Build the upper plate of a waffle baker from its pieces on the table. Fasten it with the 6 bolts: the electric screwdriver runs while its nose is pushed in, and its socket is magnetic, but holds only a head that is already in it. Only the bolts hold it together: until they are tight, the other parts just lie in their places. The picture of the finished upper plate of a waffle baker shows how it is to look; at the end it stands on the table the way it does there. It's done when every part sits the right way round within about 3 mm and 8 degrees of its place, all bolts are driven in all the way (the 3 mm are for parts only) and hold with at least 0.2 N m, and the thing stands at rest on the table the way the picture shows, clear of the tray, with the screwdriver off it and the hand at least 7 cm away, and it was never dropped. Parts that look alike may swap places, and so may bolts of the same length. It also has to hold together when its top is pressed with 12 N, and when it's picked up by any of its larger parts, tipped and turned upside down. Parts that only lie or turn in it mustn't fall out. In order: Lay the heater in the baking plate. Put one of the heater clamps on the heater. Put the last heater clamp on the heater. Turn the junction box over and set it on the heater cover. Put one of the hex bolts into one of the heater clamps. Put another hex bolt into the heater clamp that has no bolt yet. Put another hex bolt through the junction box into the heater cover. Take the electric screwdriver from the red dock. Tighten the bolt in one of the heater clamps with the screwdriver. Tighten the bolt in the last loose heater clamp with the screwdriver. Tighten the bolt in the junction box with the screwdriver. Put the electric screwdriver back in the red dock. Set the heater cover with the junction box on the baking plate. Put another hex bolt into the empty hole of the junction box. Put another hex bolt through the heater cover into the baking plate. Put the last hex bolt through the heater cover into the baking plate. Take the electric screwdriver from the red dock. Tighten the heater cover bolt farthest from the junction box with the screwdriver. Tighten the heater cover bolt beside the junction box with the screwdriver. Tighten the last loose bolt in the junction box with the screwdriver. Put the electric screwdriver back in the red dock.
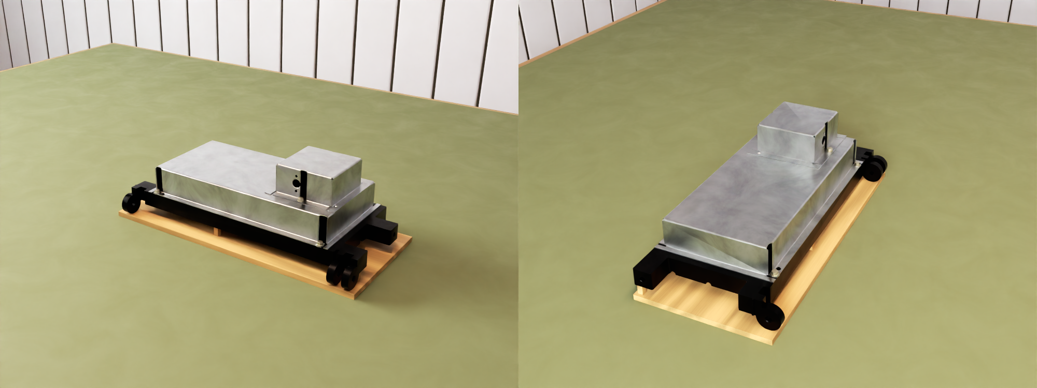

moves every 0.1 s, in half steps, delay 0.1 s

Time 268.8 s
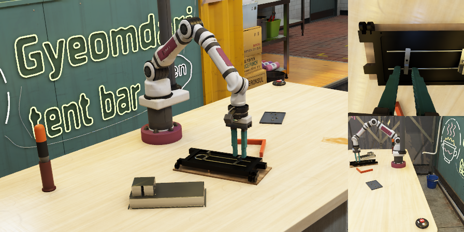C519 R545682654500600500419500559022

R500508500
hold
R499504498
R500502500500500500478
hold
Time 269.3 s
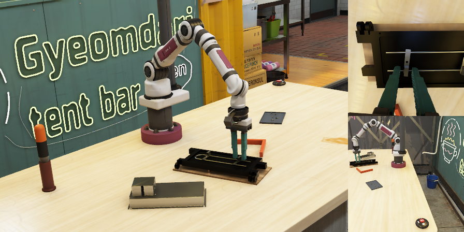C519 R545683654500600500419500559022

R500500500
hold
hold
hold
hold
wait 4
